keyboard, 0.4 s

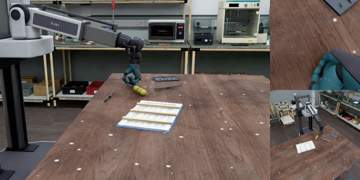R -55 392 1579, -66 74 -10, 68 65 35, 0, tips 18 43 103, 20 54 103, 7 32 73, -8 29 65, -17 31 58. Base. Camera 1165, 0 26 97, 100 0 0

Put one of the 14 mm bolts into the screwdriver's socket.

> f1 s1 thumb 1 3 -2 index 1 -2 -2 middle 0 0 -1
